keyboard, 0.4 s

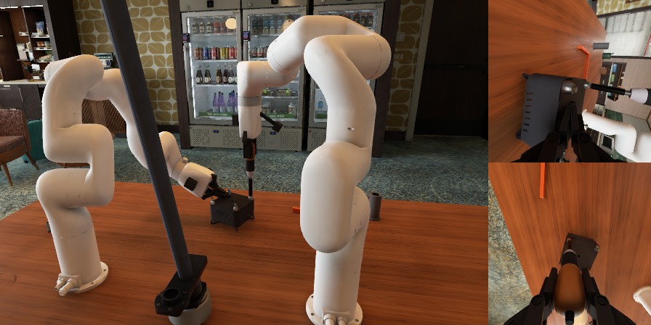R 13 317 1043, -1 100 1, -30 0 -95, 34. L -97 483 1062, 86 46 -22, 45 -89 -11, 4. Camera 582, -1 33 94, 100 2 0

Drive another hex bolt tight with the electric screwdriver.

R> d1 x34 L> z2
